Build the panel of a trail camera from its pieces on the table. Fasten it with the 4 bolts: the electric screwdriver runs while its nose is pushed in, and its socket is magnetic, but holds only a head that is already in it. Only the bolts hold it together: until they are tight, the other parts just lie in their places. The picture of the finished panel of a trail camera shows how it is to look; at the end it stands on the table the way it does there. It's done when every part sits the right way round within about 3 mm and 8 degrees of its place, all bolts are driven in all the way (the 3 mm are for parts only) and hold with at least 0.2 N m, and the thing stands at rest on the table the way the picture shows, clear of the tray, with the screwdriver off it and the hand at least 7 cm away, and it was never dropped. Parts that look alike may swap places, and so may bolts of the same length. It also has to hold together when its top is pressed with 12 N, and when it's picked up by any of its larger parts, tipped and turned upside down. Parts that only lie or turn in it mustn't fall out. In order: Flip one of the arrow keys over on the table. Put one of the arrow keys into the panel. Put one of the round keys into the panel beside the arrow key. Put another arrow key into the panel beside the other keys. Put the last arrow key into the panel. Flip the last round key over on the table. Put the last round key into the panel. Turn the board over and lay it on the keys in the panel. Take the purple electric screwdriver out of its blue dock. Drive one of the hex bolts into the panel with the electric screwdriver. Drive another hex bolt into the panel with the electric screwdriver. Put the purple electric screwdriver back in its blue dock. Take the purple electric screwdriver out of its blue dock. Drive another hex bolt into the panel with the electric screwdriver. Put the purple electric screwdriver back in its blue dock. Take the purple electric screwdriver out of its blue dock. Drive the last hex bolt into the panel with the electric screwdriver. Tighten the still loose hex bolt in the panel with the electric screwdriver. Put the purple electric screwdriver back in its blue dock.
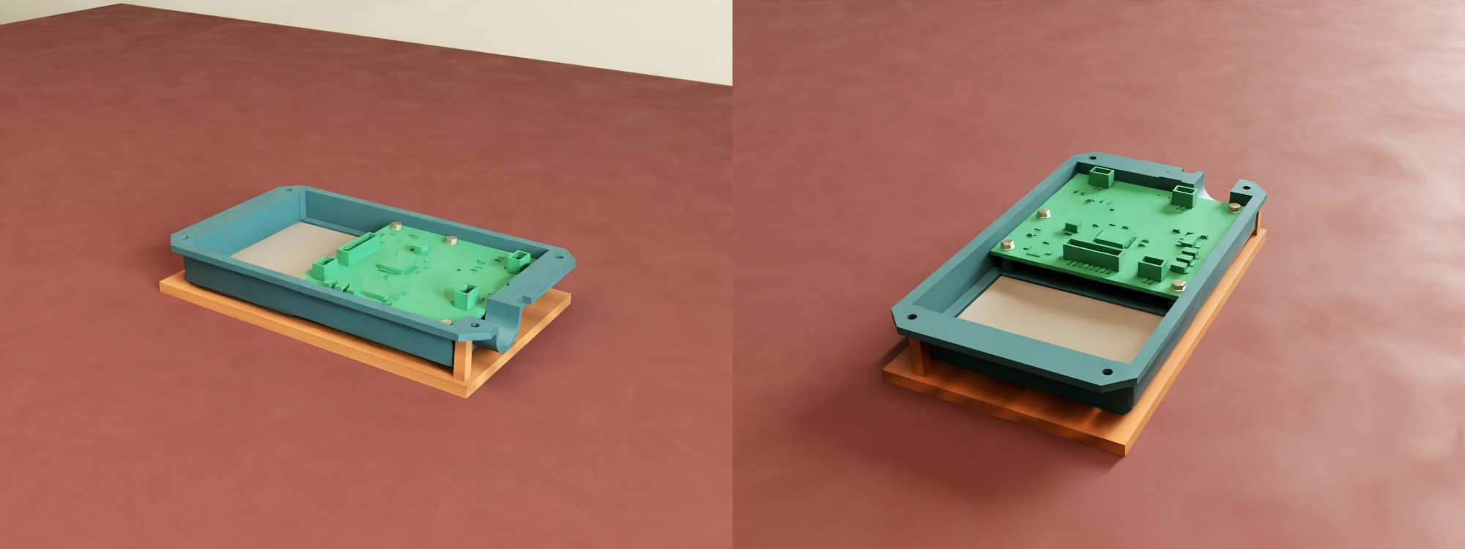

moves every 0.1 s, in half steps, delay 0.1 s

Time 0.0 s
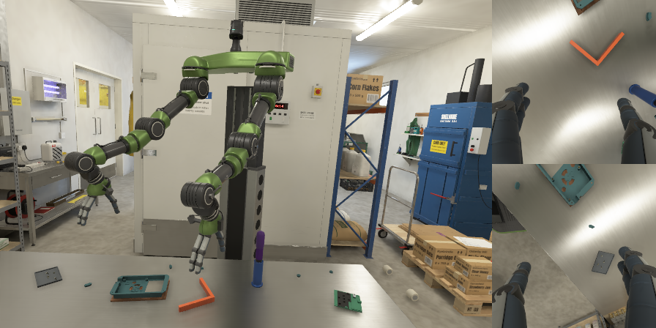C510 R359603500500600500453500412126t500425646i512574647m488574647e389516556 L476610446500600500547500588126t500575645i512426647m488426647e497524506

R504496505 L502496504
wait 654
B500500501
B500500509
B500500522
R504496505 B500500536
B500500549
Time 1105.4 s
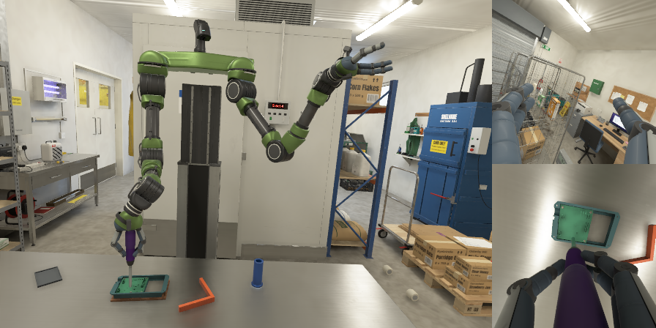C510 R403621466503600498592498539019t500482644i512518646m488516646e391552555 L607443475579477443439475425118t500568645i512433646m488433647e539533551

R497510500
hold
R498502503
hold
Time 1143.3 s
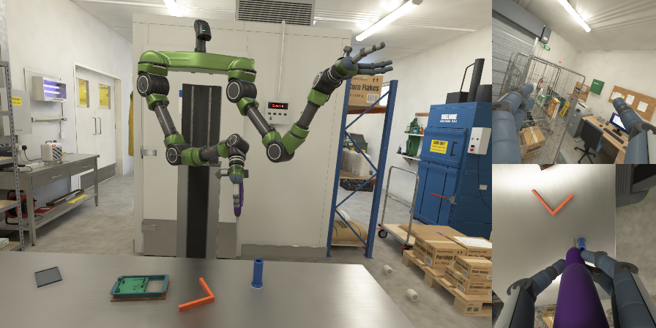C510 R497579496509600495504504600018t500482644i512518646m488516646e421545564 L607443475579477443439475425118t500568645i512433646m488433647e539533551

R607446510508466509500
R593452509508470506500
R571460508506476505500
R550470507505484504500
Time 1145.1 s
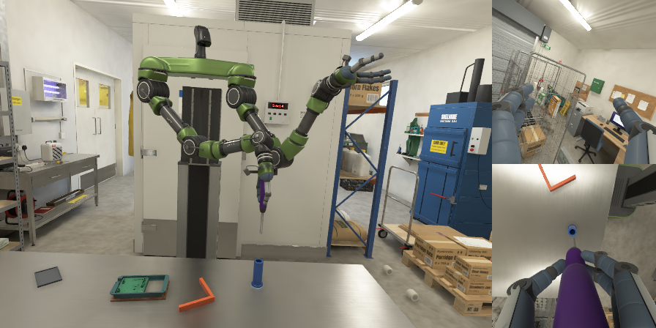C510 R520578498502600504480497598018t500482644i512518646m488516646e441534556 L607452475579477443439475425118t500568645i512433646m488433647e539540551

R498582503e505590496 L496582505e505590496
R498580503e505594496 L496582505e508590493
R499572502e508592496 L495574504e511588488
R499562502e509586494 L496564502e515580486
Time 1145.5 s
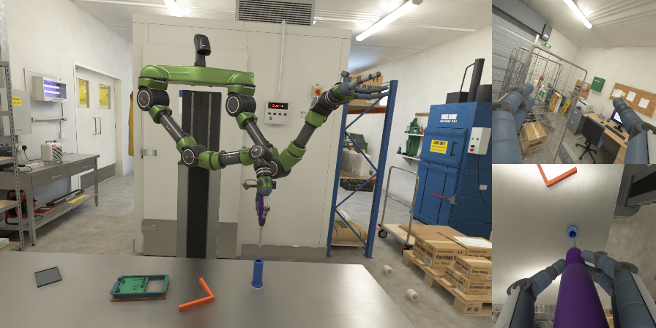C510 R520592498503600503480497598018t500482644i512518646m488516646e440545557 L607465475579477443439475425118t500568645i512433646m488433647e537552553

R499546502e510576493 L496550502e518568483
R499530502e510560493 L498532503e518550483
Re510540493 Le518532483
hold
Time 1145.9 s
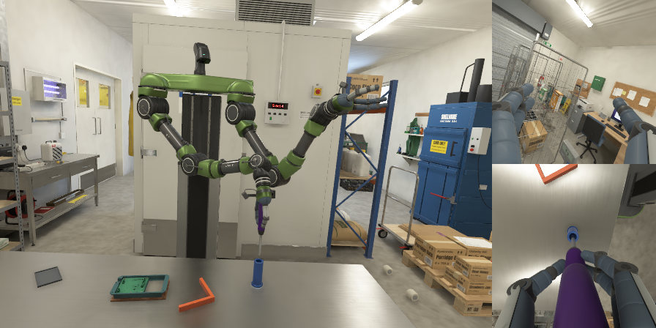C510 R520600498502600503480497598018t500482644i512518646m488516646e440555557 L607474475579477443439475425118t500568645i512433646m488433647e537562553

hold
hold
hold
hold
hold
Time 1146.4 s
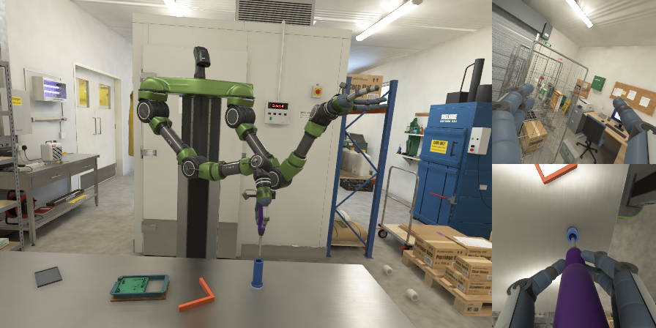C510 R520600498502600504480497598018t500482644i512518646m488516646e441558556 L607474475579477443439475425118t500568645i512433646m488433647e539564551

hold
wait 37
R498498503
R498504503
R498518503
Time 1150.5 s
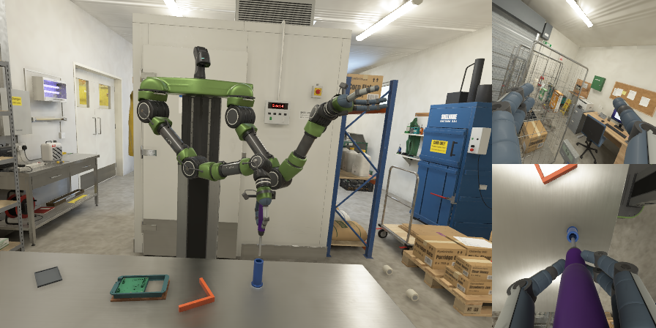C510 R520600498502600504480497598018t500482644i512518646m488516646e441558556 L607474475579477443439475425118t500568645i512433646m488433647e539564551

R497538500
R497556500
R496568499498498499500
R496576502
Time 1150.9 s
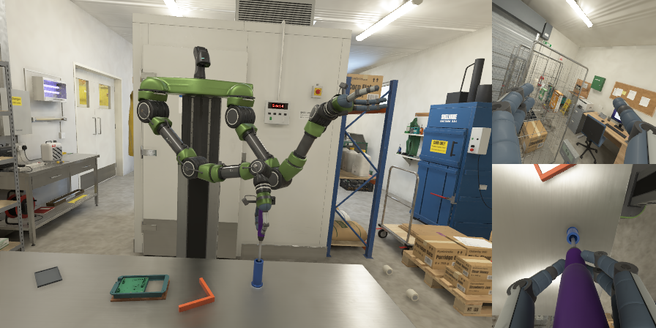C510 R521607498502600504480497598018t500482644i512518646m488516646e441559556 L607474475579477443439475425118t500568645i512433646m488433647e539564551

R496580502
R498576503
R499568504
R499556504
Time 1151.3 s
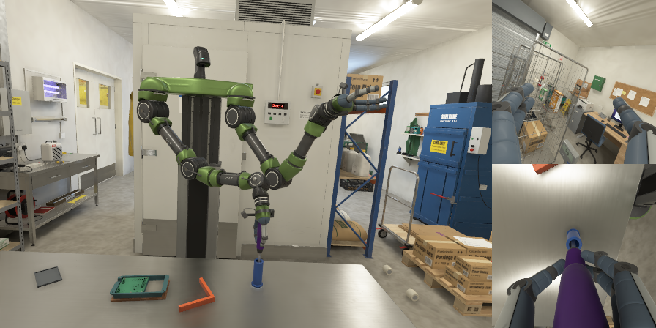C510 R520622498502600503479497598018t500482644i512518646m488516646e440559557 L607474475579477443439475425118t500568645i512433646m488433647e539564551

R498542503
R496530502
R496524502
R497518500
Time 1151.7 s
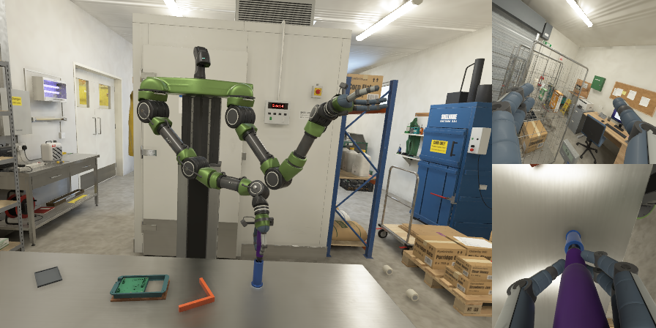C510 R521628498502600503479497598018t500482644i512518646m488516646e441559556 L607474475579477443439475425118t500568645i512433646m488433647e539564551

R497512500
R497506500
hold
hold
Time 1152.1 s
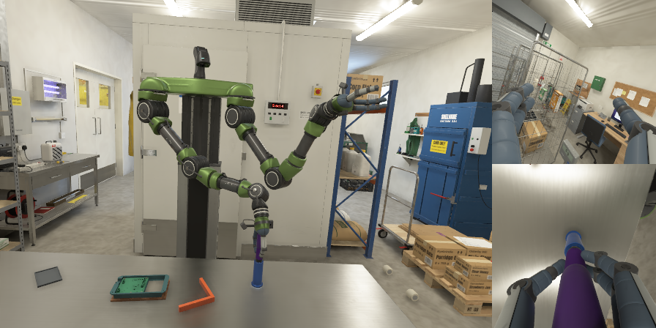C510 R520631498502600503479497598018t500482644i512518646m488516646e441558556 L607474475579477443439475425118t500568645i512433646m488433647e539564551

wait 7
R496500502t500523490i500477490m500480492
Rt500510497i500490497m500491497
Rt500499500i500501500m500501500
Rt500498500i500502500m500502500
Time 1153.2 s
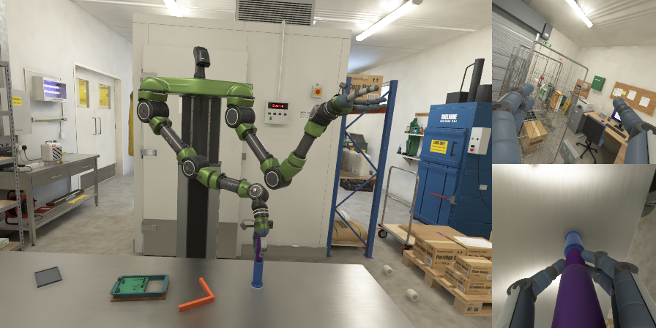C510 R520631498502600503479497598019t500481645i512519646m488517646e441558556 L607474475579477443439475425118t500568645i512433646m488433647e539564551

hold
hold
Rt500498500i500501500m500502500
Rt500488500i500510500m500513500
Ri500512500m500515500
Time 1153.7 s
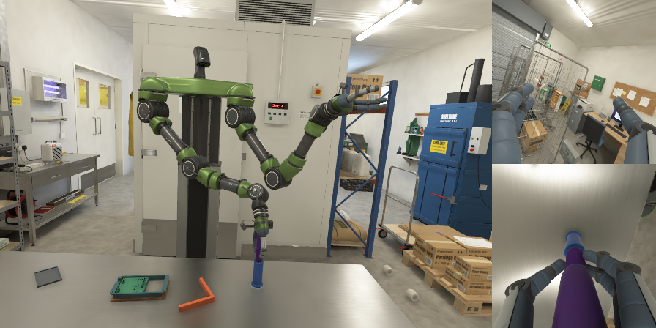C510 R520631498502600503479497598024t500479645i512521646m488519646e441558556 L607474475579477443439475425118t500568645i512433646m488433647e539564551

Rt500492501i500509500m500511500
Ri500503500m500503500
hold
Rt500497500i500502500m500502500
R498492503t500493500i500507500m500506500
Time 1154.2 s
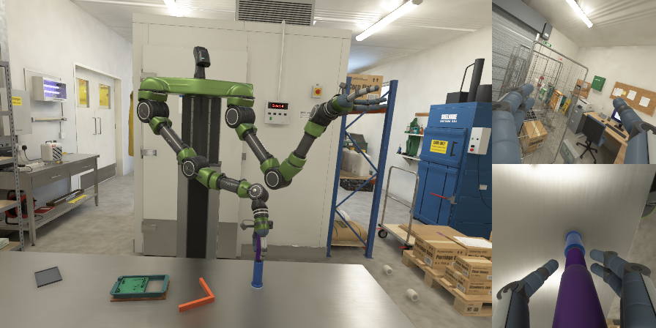C510 R520631498502600503479497598047t500468646i512532647m488532646e441558556 L607474475579477443439475425118t500568645i512433646m488433647e539564551

R498482503t500497500i500502500m500502500
R497462500t500493500i500507500m500507500
R496440499t500498500i500502500m500503500
R494420498t500494500i500507500m500507500
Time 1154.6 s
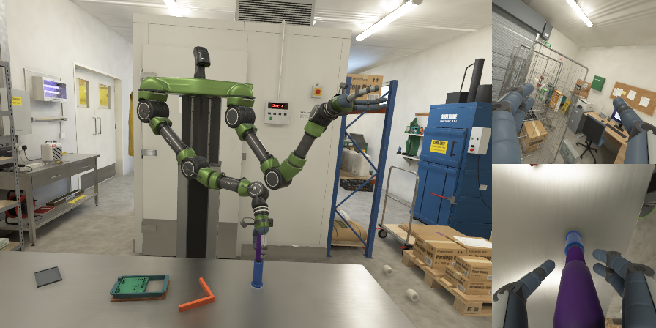C510 R520628498502600503479498598059t500462646i512537647m488537646e441559556 L607474475579477443439475425118t500568645i512433646m488433647e539564551

R493410500t500498500i500502500m500502500
R494404498t500494500i500505500m500505500
R496404499t500497500i500502500m500502500
R498408499t500495500i500505500m500505500
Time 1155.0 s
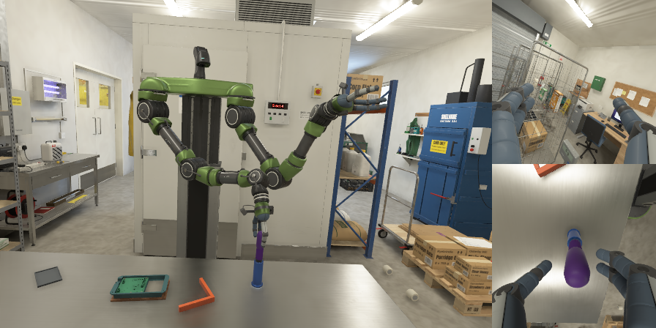C510 R520614497502600503479498598068t500457646i512541647m488542646e439560557 L607474475579477443439475425118t500568645i512433646m488433647e539564551

R497412500t500498500i500503500m500503500
R497428500t500497500i500503500m500503500
R496448502i500502500
R498470503t500499500
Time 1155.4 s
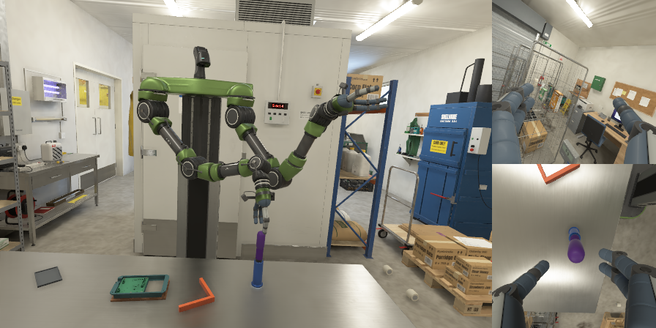C510 R520600497502600503479498598074t500454646i512545647m488545646e440559556 L607474475579477443439475425118t500568645i512433646m488433647e539564551

R498484503
hold
hold
hold
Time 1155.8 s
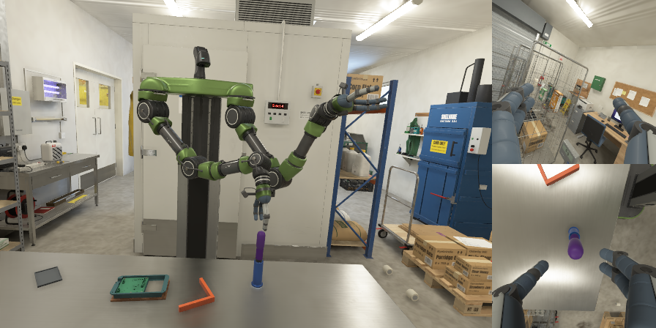C510 R520598497502600503479497598076t500453646i512546647m488545646e441558556 L607474475579477443439475425118t500568645i512433646m488433647e539564551

hold
hold
hold
hold
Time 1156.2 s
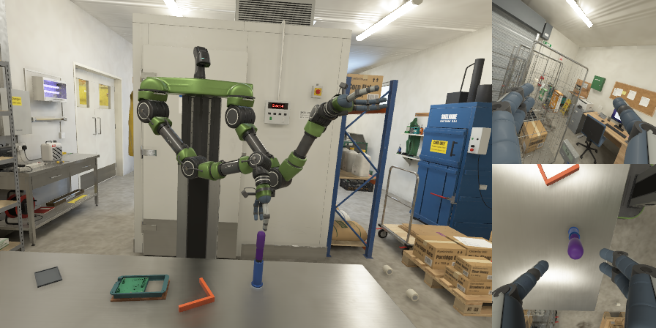C510 R520598497502600503479497598076t500453646i512546647m488545646e441558556 L607474475579477443439475425118t500568645i512433646m488433647e539564551

hold
hold
hold
hold
